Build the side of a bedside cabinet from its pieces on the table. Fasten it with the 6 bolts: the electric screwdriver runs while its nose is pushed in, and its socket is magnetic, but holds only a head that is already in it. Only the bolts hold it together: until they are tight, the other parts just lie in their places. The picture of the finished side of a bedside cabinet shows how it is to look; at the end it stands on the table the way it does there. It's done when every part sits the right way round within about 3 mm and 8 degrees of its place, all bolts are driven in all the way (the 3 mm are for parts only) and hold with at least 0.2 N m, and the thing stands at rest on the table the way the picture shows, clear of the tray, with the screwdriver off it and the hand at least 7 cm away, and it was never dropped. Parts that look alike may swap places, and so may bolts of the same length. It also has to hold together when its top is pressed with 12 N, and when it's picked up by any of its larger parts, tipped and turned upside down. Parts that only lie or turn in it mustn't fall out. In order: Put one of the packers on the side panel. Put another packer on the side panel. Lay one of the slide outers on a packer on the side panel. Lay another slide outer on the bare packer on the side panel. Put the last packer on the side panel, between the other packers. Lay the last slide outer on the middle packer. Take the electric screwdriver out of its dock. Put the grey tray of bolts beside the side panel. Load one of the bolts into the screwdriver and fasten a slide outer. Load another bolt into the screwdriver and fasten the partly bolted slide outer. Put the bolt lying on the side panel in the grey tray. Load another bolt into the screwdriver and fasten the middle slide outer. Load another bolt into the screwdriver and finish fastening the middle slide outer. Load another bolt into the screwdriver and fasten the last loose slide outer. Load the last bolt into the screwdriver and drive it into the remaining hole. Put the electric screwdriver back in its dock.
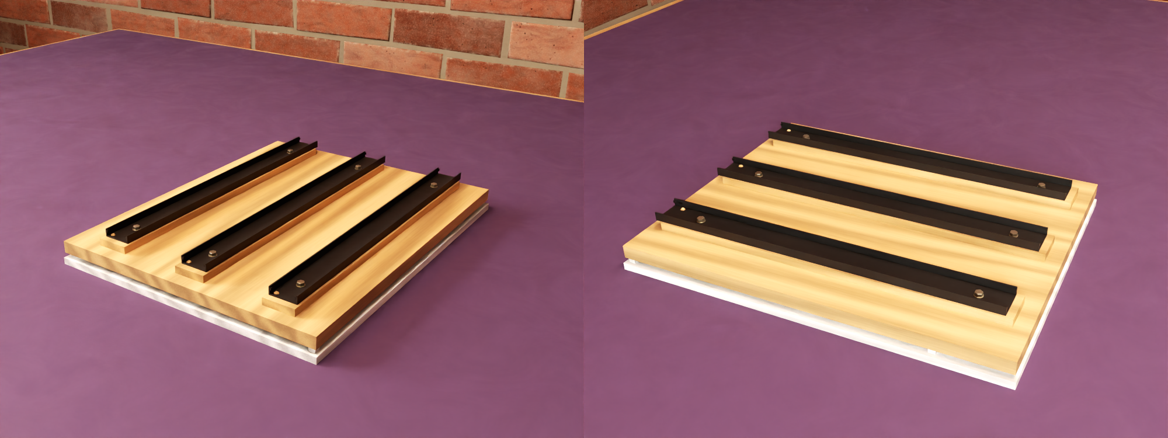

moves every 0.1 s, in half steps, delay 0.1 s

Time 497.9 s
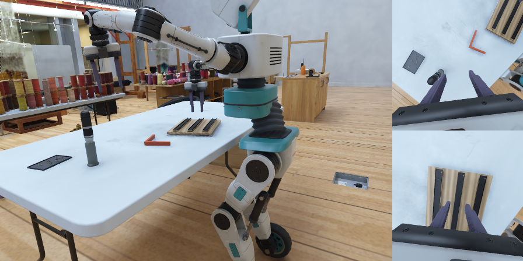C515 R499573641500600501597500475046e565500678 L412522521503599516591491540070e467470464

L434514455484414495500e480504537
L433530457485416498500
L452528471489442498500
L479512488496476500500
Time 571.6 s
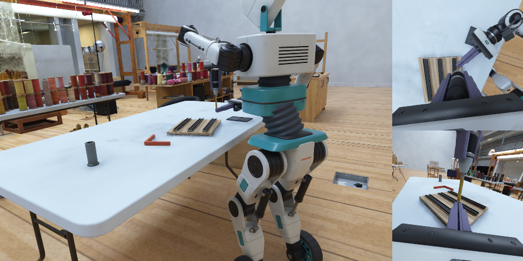C515 R528575653413515453453501588002e646553639 L528544653500600500599500488037e492469589

L501502494
hold
L500504500499496502500
L499504502497462501500e510492503
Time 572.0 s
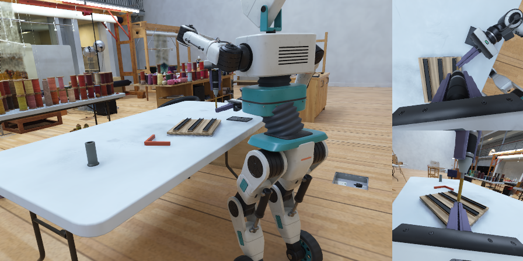C515 R528575653413515453452501588002e646553639 L528544652500600502599500488037e491469588

R500496500 L499504502500422500500
L500502500500404500500
L503502499500402500500
L502502501499400502500
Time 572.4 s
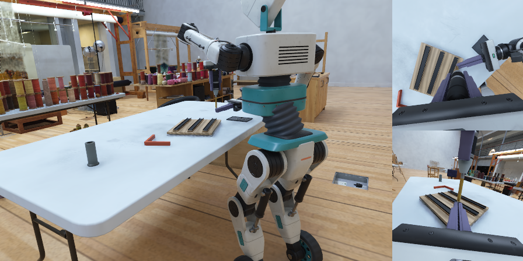C515 R528575653413515453453501588001e646553639 L529544652500600501593500536037e493467588

L502500501500406500500e517480499
L500502500500458500500
L500502500502514501500
L500502500502510501500
